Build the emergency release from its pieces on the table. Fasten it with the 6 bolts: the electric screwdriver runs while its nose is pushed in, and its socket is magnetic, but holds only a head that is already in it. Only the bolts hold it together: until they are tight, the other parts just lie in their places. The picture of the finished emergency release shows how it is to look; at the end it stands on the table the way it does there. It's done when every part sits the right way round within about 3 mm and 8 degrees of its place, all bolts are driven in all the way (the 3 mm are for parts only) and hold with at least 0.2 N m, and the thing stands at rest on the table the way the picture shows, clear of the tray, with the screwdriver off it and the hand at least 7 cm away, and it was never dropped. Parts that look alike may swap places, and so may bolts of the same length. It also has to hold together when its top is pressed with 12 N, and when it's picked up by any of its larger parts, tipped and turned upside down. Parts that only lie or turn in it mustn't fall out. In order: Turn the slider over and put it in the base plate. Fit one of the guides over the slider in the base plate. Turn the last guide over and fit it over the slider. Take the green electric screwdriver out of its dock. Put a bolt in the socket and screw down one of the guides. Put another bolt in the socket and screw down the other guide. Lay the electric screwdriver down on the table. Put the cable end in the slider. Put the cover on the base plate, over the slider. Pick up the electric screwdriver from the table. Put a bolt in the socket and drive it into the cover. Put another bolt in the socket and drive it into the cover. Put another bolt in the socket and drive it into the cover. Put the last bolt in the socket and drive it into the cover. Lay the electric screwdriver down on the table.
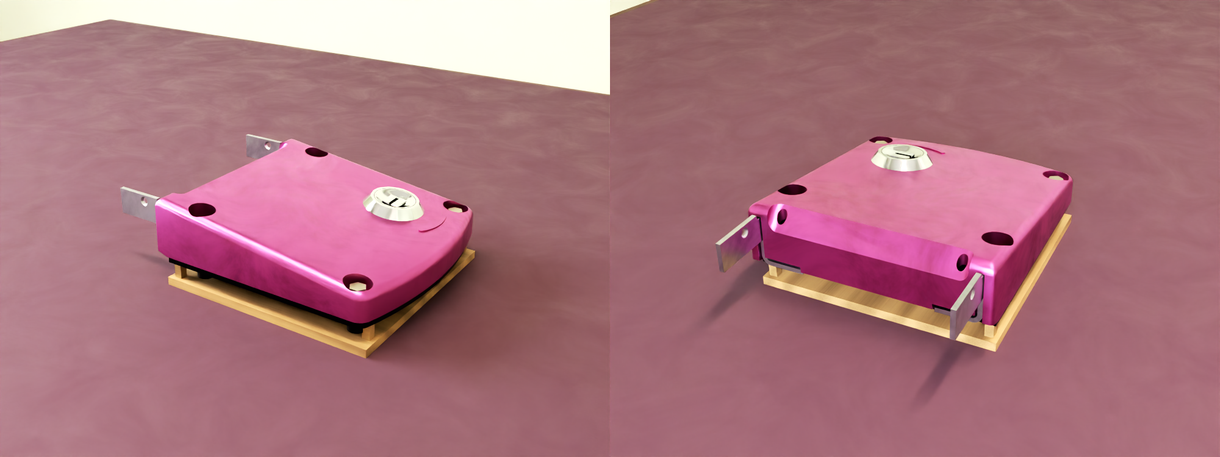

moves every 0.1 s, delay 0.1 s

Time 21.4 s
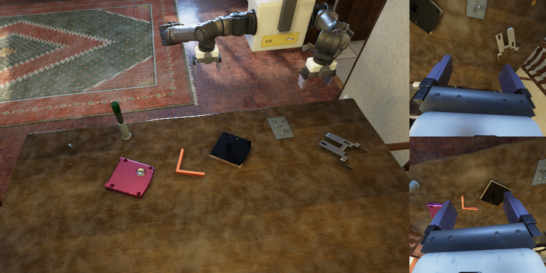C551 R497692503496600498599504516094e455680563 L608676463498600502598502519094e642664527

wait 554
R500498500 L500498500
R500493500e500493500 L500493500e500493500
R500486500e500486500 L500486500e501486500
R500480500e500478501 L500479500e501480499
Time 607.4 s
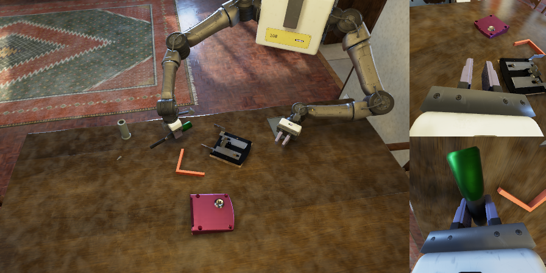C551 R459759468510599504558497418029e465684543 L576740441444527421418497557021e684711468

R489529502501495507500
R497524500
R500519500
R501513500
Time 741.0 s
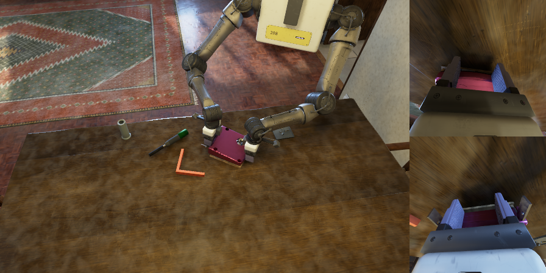C551 R504768463498600497544504590064e483712545 L550764438508600498458502409064e625715475

R493490503 L507489496
R494480502 L506481496
R496473500 L504474497
R496471500 L503472498
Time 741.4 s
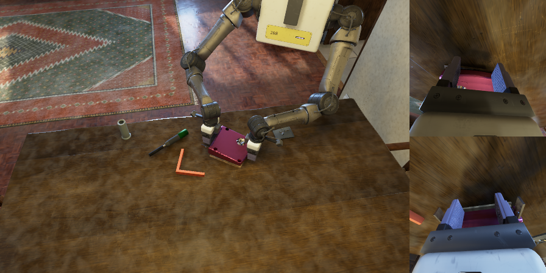C551 R502764464498600496544504590064e481711546 L552759438507600498458501409064e628714473

R497476501 L503476499
R498484501 L502484500
R499492501 L502492500
hold
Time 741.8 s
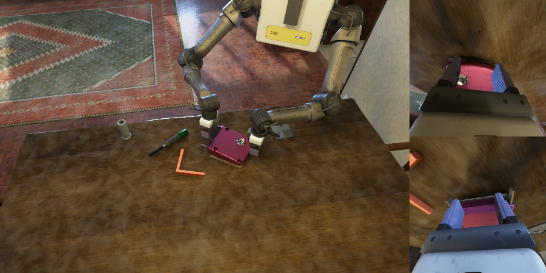C551 R501754465498600496544505590064e478707546 L553749437506600498458501409064e630712470

hold
hold
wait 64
R500500500500499500500
R500500501500496500486
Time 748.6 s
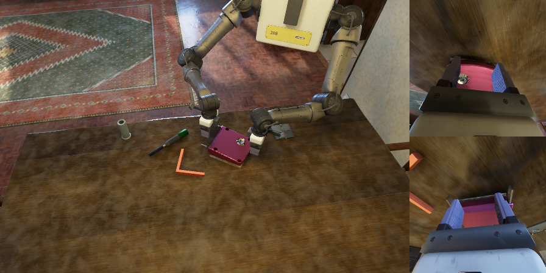C551 R501753465498600496544504590064e478707546 L553749437507600498458501409064e630712470

R500500500500490499500
R499500500501484499500
R499500499501479499500
R499501499501476499500
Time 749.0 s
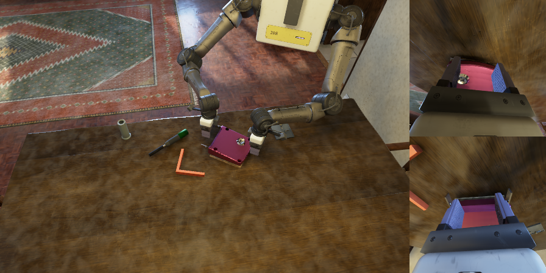C551 R501753465500600497528503596058e477706546 L553749437507600498458501409064e630712470

R499501499501476498500
R499501500501476498500
R498500499501475499500
R498501499501474499500
